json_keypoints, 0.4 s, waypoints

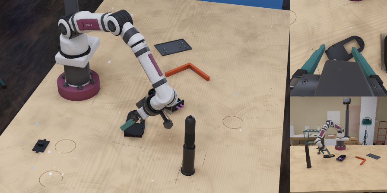R 282 -192 44, -57 27 -77, 42 91 1, 80. Camera 686 -1460 1160, -21 77 -60, 96 26 -1
{"arm": {"points": [351.1, -225.3, 136.1, 260.9, -237.7, 43.3, 303.3, -147.1, 43.9]}}

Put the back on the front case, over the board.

{"arm": {"points": [343.3, -185.2, 152.8, 282.2, -236.4, 50.1, 280.7, -136.4, 49.9]}}
